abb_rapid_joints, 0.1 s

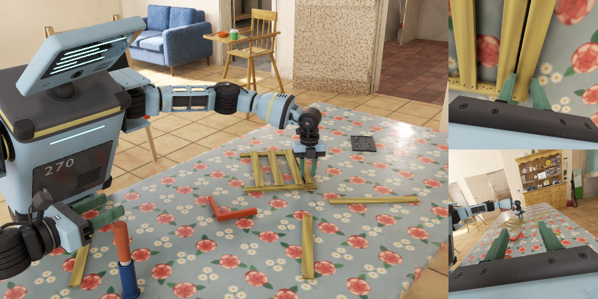R joints 102 47 -61 80 -22 62 -76, 592 -151 329, 0 100 0, 100 0 0, 58. L joints 109 66 -91 44 -84 78 114, 500 685 33, 1 -1 -100, 69 72 0, 30. Torso joints 362. Base. Camera 1319 -510 810, -66 62 -43, 70 71 -4
T_ROB_R: MoveAbsJ [102.2,46.6,-61.0,79.6,-22.1,62.5,-75.5], vmax, fine, tool0;
T_ROB_R: g_MoveTo 57.9;
T_ROB_L: MoveAbsJ [108.9,66.3,-91.4,44.2,-83.8,78.5,113.6], vmax, fine, tool0;
T_ROB_L: g_MoveTo 29.9;
Set_torso [361.6];
Set_base [0.0,0.0,0.0];

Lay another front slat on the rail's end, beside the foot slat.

T_ROB_L: MoveAbsJ [108.7,66.1,-91.4,44.0,-83.8,78.2,113.6], vmax, fine, tool0;
T_ROB_L: g_MoveTo 0.4;
Set_base [-0.1,0.2,0.0];
